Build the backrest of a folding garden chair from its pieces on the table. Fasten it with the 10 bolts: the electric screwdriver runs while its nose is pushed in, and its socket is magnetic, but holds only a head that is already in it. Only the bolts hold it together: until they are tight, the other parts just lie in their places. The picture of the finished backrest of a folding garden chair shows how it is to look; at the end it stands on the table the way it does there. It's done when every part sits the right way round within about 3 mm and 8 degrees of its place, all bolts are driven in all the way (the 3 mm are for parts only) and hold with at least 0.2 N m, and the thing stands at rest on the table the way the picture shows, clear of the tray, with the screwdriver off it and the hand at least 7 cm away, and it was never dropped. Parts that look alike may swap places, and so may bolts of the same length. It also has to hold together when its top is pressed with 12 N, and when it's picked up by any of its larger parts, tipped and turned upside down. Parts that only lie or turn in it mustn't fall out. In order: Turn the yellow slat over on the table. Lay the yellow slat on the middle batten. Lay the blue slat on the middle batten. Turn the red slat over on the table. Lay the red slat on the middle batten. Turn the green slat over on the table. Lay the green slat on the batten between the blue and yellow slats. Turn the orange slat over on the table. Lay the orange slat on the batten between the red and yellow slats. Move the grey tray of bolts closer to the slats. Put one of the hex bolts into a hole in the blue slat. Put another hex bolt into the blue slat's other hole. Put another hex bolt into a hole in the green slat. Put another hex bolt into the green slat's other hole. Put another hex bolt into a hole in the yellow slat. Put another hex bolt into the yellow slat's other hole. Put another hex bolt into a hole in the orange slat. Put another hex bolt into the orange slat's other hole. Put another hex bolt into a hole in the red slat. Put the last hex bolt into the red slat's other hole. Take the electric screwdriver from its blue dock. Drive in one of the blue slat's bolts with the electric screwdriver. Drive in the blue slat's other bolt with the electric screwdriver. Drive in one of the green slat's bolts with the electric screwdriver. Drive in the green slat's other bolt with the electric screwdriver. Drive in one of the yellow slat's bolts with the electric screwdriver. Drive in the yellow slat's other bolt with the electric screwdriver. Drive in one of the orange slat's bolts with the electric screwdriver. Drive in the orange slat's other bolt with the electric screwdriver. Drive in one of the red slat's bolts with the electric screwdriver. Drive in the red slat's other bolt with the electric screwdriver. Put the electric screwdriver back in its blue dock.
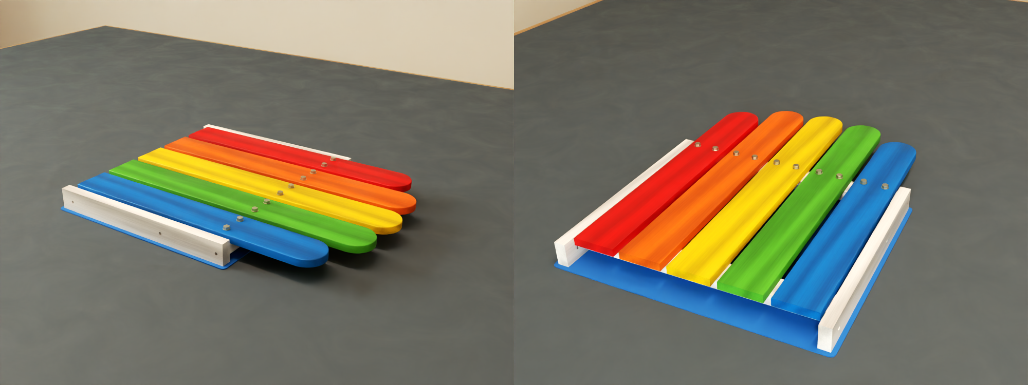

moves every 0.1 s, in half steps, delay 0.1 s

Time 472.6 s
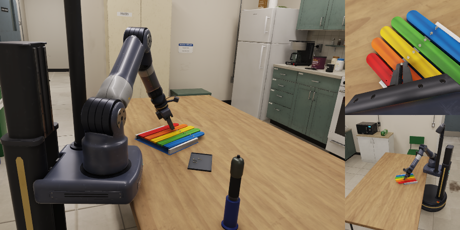C518 R506625574543589513529500404006e467511509

hold
hold
hold
hold
hold
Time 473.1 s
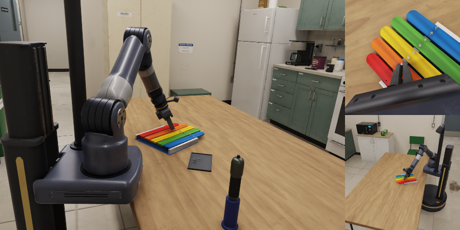C518 R506625574543589513529500404006e467511509

hold
R500500498
hold
hold
R500500498500500500514
R500500498500500500504
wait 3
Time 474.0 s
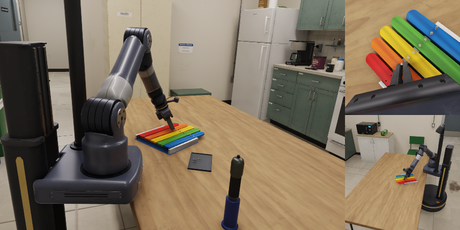C518 R506626573543590513529499404010e467511510

hold
R498494498
R498488498
R500480498500498500500
R501470496500496502500
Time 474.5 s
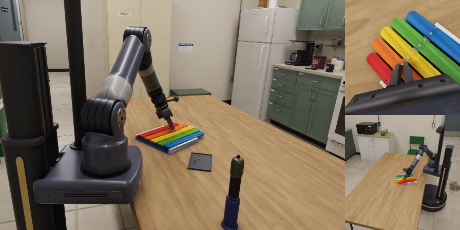C518 R506624573543589513530499405010e467510509

R502466486499488508505
R507468471494476515500
R509478455489462520504
R512490439483450528500
R513500427477442531500
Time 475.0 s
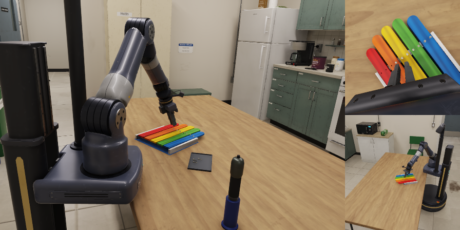C518 R507617566528595515551499414014e470503501

R517504418471434532500
R518504410465428531504
R519504404459426526500
R524504398454424519503
R528502399453424513500
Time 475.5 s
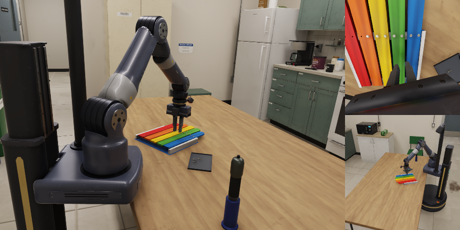C518 R512618542497600491593499462020e481501494

R532500400450424506503
R536498402450426498500
R539496405451426492500
R543496404452424484500
R543496408455424479504
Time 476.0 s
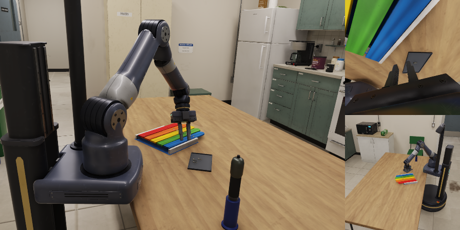C518 R521618516516586451595500531023e484504496

R541498421461430476500
R536504437470442475500
R525516455479456478500
R514526474488470486500
R506532487495486493500
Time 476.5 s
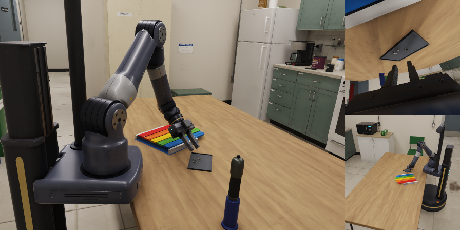C518 R530620499558564449566500575027e481504499

R503530496499496496500
R500522500
R500512500
hold
hold
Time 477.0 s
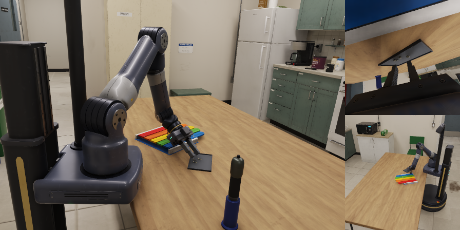C518 R531626498561561450563500577027e482510503

R498500498
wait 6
R498500500500500500493
R498504500500498500500
R498508500500498500487
R496510501
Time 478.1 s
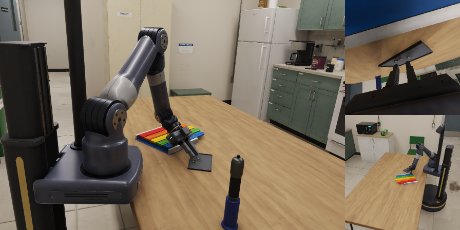C518 R530627498562561451563500578016e482511504

R496508501500498500500
R498508500
R500508498
R500510498
R500510498500500500503
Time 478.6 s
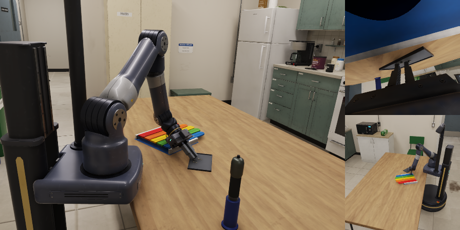C518 R530630499562561451562500579013e482513505

R500508498
R498500498500500500496
hold
hold
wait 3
R500500498502500500488
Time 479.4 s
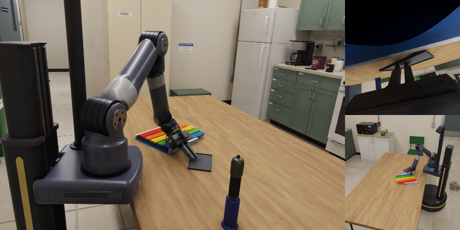C518 R530631499562561451562500579012e483514506

hold
hold
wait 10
R500498498
R500492498
R500480498
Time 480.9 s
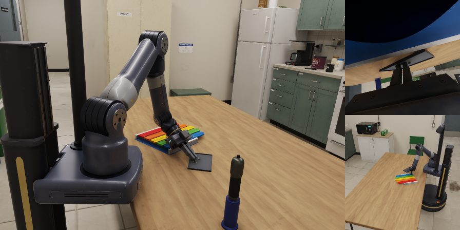C518 R530631498562561451562500579006e483513506

R498468500500502502500
R495460507503508505500
R487460518507520507500
R478466537516536515500
R465478557525554522500
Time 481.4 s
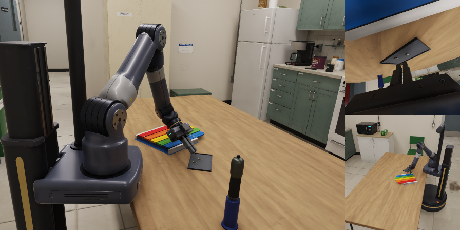C518 R529622500557564449567499574006e480507501

R456486574532566525500
R454492588541572523500
R455494596548578520500
R456496600550580514500
R458494603550580506500
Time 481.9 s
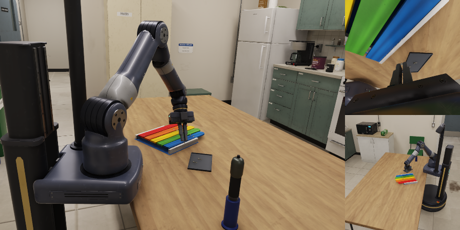C518 R517619522510588454598500522006e483505498

R461492605551580498500
R465490606550578490500
R470488603547578483500
R473488597544576477500
R476488587537572473500
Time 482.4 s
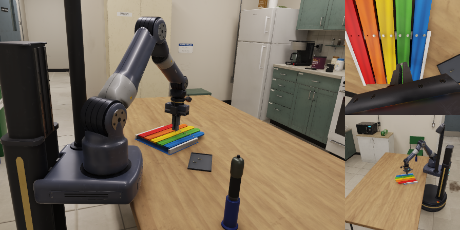C518 R508617550498600498587501450006e480501496

R481488584533568471500
R484492576527562470500
R484498566521556469500
R488506553516544474500
R493518533509528481500
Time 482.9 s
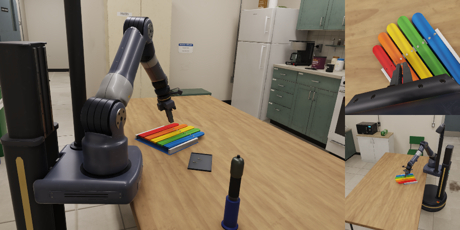C518 R503615572531593517542502409006e467503502

R496526515504516490500
R497528504
R500520498
R500514498
R500506498
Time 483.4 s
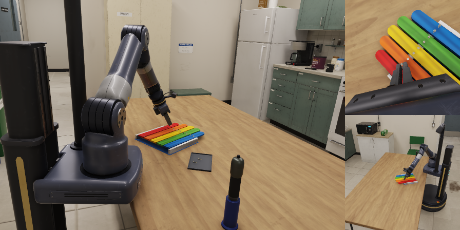C518 R502621577542590515529502404006e465509509

hold
hold
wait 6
R500500498
R500506498
R500510498
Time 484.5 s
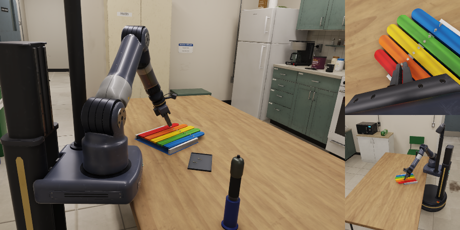C518 R502622577541590515530502404006e465510509

R500510500
R498506500
R498504498
R500504498
R500504498
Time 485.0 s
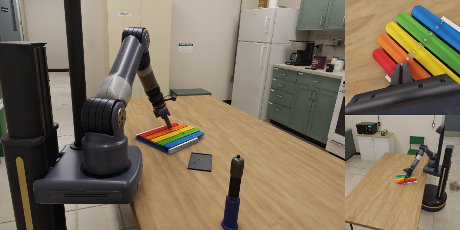C518 R502624577541590515530502404006e465511510

R500502498
hold
hold
hold
hold
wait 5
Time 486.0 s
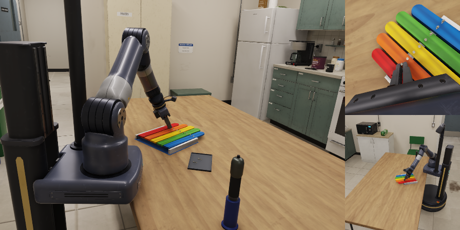C518 R502625577541590515530502404006e465511510

hold
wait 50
R500500498
R500502498
hold
R500500498500500500515
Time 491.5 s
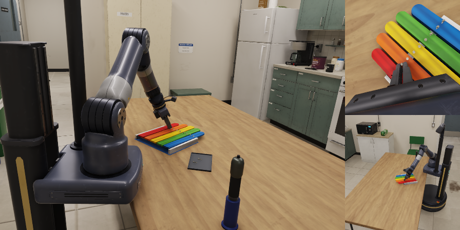C518 R502625577541590515530502405006e465512510

R500500498500500500504
hold
hold
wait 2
R498496498
R498490498
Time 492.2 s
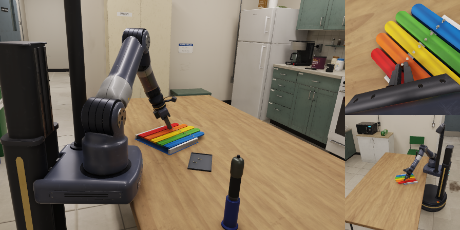C518 R502626577541590515530502405010e465512511

R500482498
R500472498500498500500
R503466492499492504505
R505468479496480510500
R510476463491466517500
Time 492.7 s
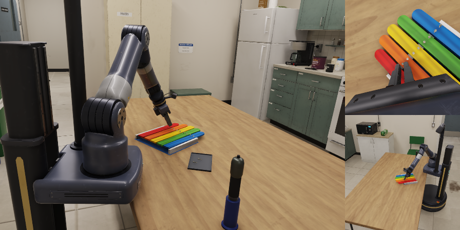C518 R502620576540590516532503405015e465508507

R514486448486452524500
R516496440484444526500
R519500432478436525500
R520502426472432524505
R525502419466426523500
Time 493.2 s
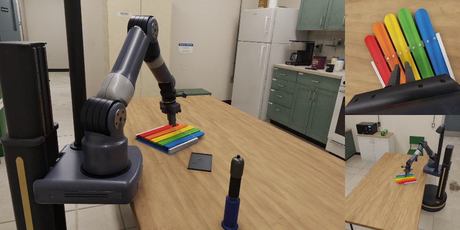C518 R506617562512598515570502429015e474501497

R528502413463424518500
R533502408457422514500
R537500409456422507500
R541500409458422499500
R541500409457422493504
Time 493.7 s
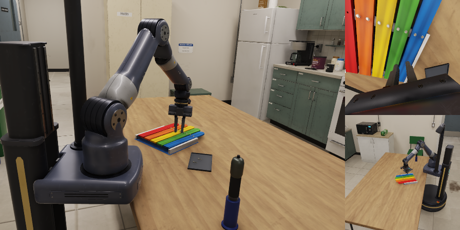C518 R514618539497598481600502492020e483503496

R545500410455420487500
R548498412459420479505
R549496419464420474500
R551494421466420468500
R547498430473426467500
